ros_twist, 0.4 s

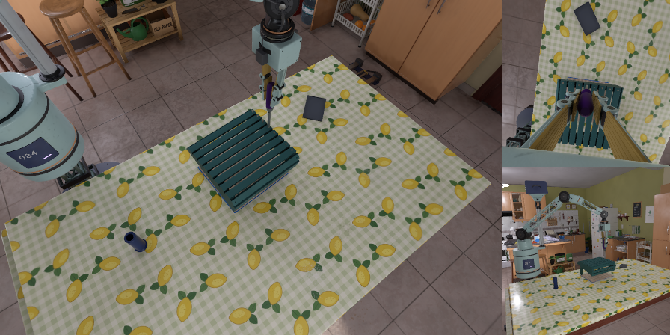R 553 795 341, 0 0 -100, 100 7 0, 30. Base. Camera 1076 345 1050, -41 29 -87, 57 82 0

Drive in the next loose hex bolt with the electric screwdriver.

twist: {linear: {x: 0.000, y: 0.000, z: -0.003}, angular: {x: 0.00, y: 0.00, z: 0.00}}
gripper: {position: 0.000}
cmd_vel: {linear: {x: 0.000, y: 0.000}, angular: {z: 0.000}}
